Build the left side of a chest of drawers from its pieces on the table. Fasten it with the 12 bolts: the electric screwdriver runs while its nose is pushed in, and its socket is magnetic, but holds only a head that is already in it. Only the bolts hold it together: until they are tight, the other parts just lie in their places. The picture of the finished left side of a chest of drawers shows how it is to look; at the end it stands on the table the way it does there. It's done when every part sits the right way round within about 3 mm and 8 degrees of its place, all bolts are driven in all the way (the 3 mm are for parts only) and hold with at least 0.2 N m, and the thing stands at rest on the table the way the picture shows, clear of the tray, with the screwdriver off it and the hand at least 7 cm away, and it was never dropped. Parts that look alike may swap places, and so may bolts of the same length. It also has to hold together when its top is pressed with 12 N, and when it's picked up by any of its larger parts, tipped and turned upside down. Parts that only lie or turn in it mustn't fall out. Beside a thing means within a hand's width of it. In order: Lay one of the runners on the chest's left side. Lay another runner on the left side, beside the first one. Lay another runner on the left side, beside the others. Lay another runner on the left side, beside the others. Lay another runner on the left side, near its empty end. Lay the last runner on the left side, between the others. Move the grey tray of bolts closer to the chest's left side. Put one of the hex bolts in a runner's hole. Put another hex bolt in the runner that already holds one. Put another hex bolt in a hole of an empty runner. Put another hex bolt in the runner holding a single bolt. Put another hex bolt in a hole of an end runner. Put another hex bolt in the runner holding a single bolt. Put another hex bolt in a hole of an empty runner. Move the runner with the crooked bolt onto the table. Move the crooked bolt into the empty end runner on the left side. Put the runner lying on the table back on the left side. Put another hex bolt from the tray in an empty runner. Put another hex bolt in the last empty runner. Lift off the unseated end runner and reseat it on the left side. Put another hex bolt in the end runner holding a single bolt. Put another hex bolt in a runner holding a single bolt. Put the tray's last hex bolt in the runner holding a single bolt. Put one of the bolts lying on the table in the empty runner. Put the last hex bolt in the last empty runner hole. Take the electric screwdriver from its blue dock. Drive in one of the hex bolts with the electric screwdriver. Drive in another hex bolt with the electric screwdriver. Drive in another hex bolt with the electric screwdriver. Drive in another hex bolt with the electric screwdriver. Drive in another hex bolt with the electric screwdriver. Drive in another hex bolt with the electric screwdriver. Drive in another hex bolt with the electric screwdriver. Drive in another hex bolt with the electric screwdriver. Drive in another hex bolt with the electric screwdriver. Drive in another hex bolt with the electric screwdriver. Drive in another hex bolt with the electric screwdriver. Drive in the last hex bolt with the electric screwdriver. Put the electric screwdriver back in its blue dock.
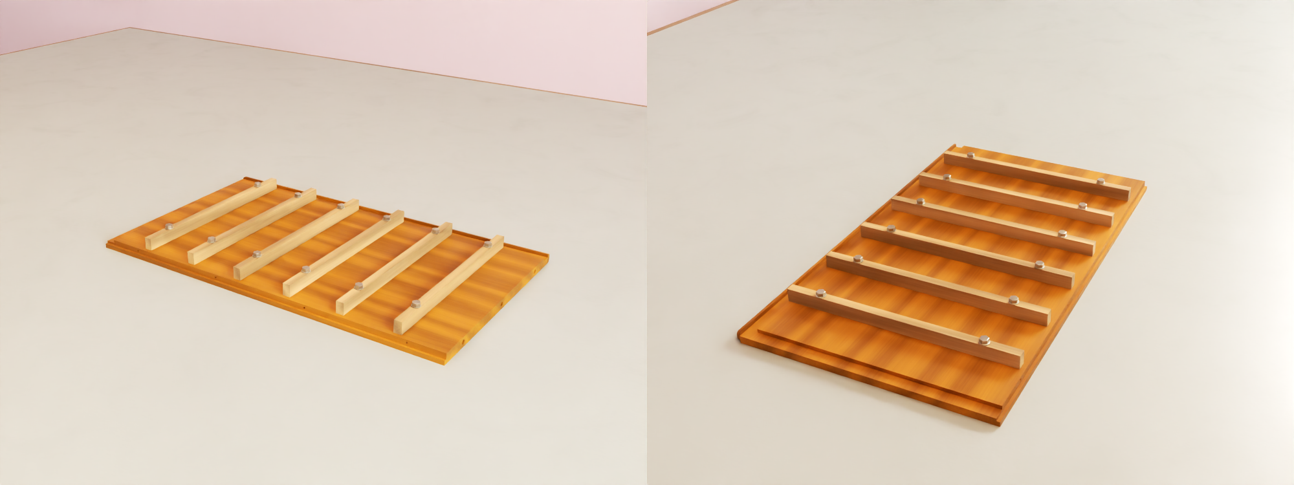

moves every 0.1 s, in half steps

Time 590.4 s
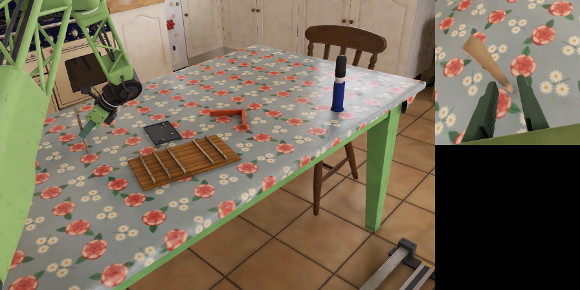C530 R377644526431572505509501600030e419507452

R500500500500538498500
R500500500502538498500
R502500500500538500500
R502502500500540500500
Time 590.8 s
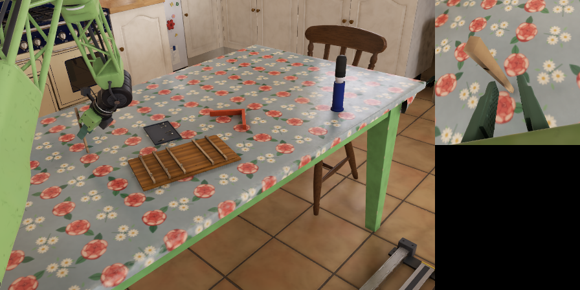C530 R378644526435572525536501593030e417501448

R502500500500540500500
R500500500500538498500
R502502500500538498500
R500498500500534500500
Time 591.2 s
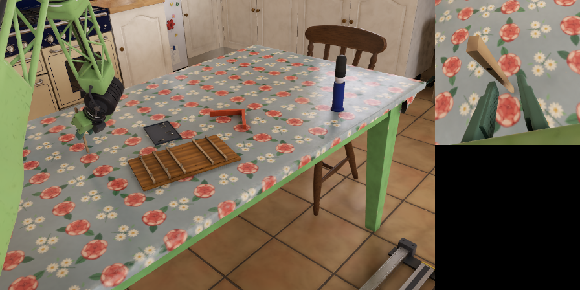C530 R378644526445572542561501579030e413496445

R502498500500530500500
R500502502500524500500
R500500502500516498500
R502500502500508498500
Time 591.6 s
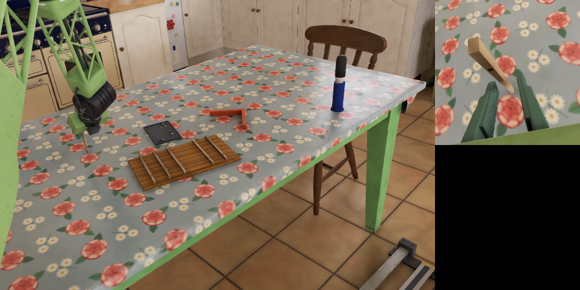C530 R378644526453572551574501567030e409494443

hold
hold
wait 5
R500500500500500500470
hold
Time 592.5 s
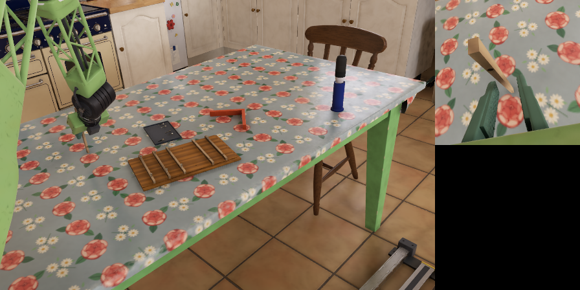C530 R378644526454573551575501566023e409494443

hold
hold
hold
hold
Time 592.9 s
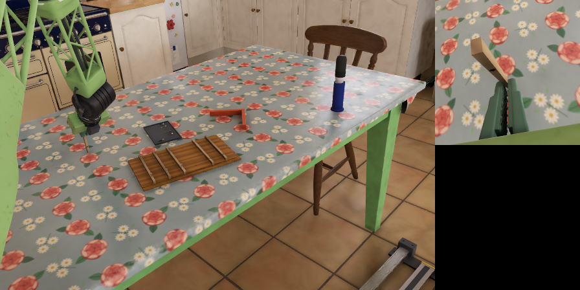C530 R378644526454573551575501566005e409494443

hold
hold
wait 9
R500496500
R500490500
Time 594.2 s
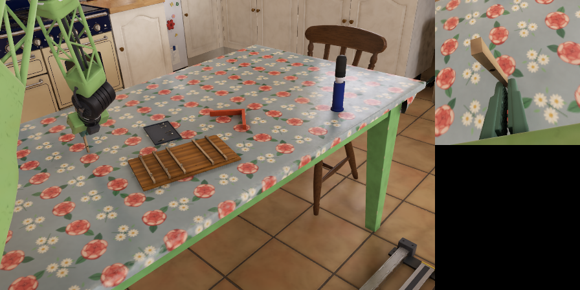C530 R378643526454573551575501566004e409494443

R500478500
R500466500
R512464496495502497500
R527470492489502494500
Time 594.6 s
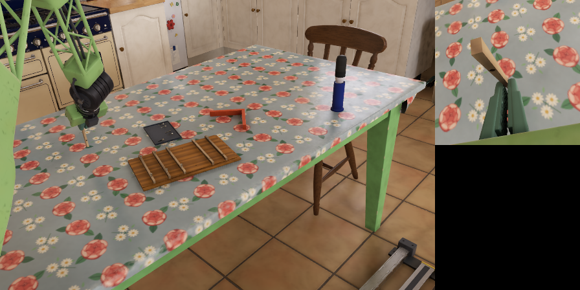C530 R380637526456574550576501565004e409489439

R541484488484502490500
R546496487482504487500
R548506484480504487500
R544508485480504487500
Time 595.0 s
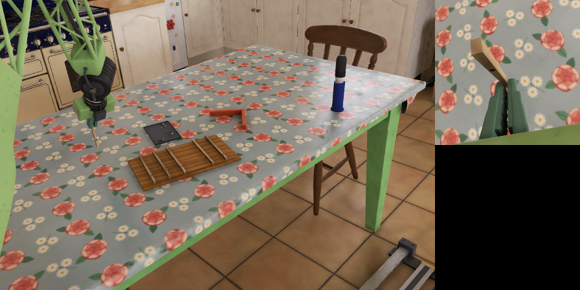C530 R390637523463584540577504563004e413485436

R542506485482502487500
R538506486484502488500
R538506486484504488500
R539506488484504488500
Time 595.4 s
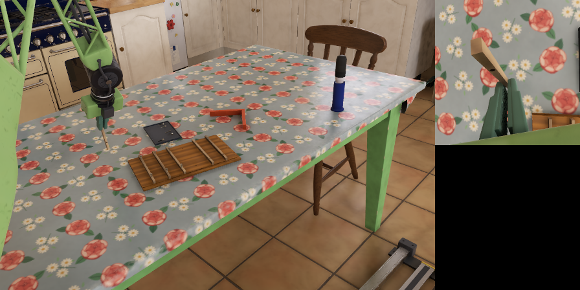C530 R397638520470590531579504562004e415484435

R539508490482502489500
R539510490482502489500
R539510490482502489500
R546510487480504487500
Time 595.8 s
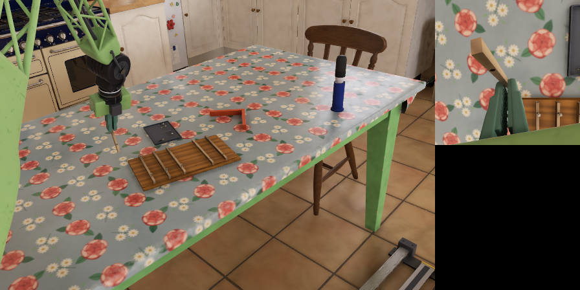C530 R407640517480596518580506559004e417485436

R556512483477504485500
R562514482473504482500
R570514481471504480500
R576514482468504479500
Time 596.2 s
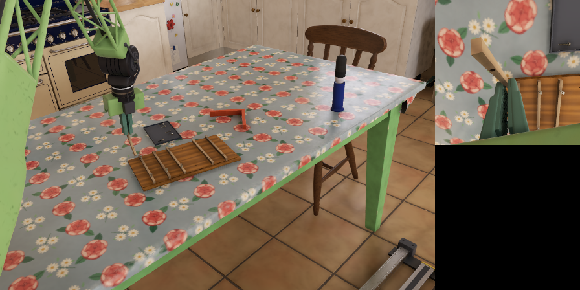C530 R421642513493600499583507555004e420489439

R575512478466506477500
R573514476464506475500
R575512478466506477500
R578508480466504477500
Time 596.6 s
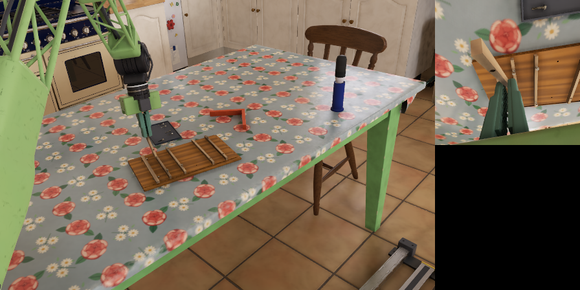C530 R437644509508597475586506550004e424497445

R577510478466504477500
R575516478466504477500
R577514476466506479500
R575512478466506479500
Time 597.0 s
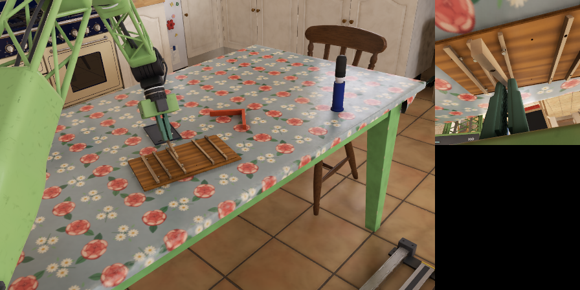C530 R454647504521585452589503545004e430508452

R570512479466504479500
R560516482469504481500
R549524488475504484500
R535530492482502489500
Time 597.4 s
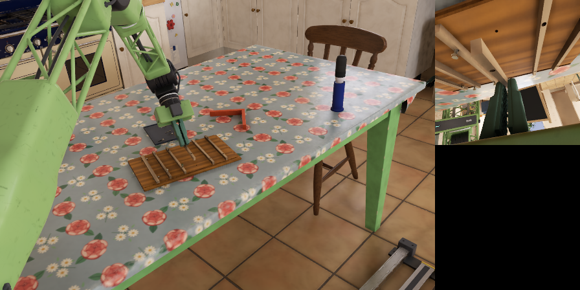C530 R466650501530571436591500542004e435521459

R517530495489500496500
R506528497496500499500
R500522498
R500518498
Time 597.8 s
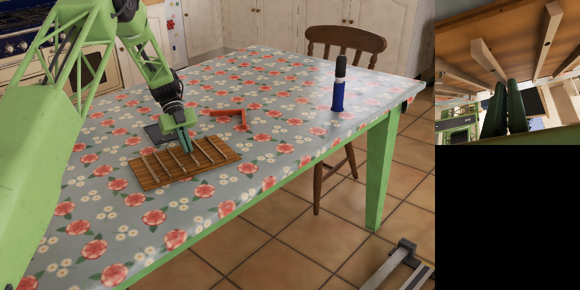C530 R468656501531568434591500542004e436528463

R500510500
R500504500
hold
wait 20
R500500500500498500500
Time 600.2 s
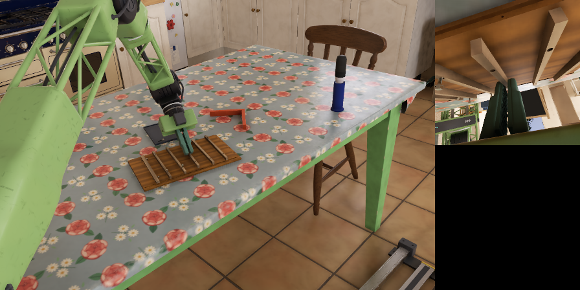C530 R468657501531568434591500542004e436529463

R502502500500496498500
hold
R502500500
hold
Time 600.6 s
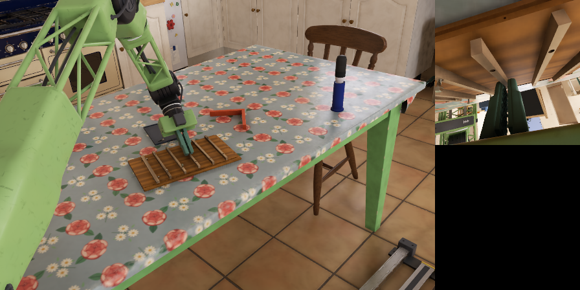C530 R468657501532568434590499544004e436529463

hold
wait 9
R500504498
R500506498
R500506498
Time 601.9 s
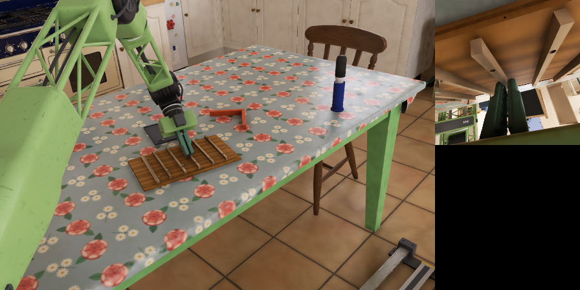C530 R468658500532568434590499544004e436529463

R500504500
R500506500
R500508500
R498510498
